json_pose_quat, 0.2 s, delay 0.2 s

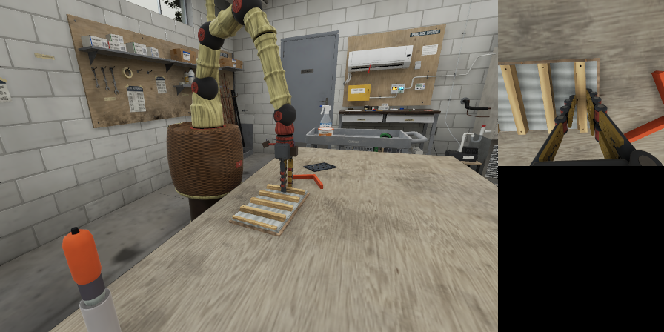R 487 -155 796, 2 0 -100, 8 100 0, 22. Base. Camera 716 -967 1141, -41 86 -29, 91 42 -3
{"arm": {"position": [0.487, -0.155, 0.796], "rotation": [0.010, 0.039, 0.999, 0.001], "gripper": 0.022}, "base": [0.000, 0.000, 0.000]}

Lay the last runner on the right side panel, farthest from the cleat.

{"arm": {"position": [0.487, -0.155, 0.795], "rotation": [0.009, 0.038, 0.999, 0.001], "gripper": 0.035}}
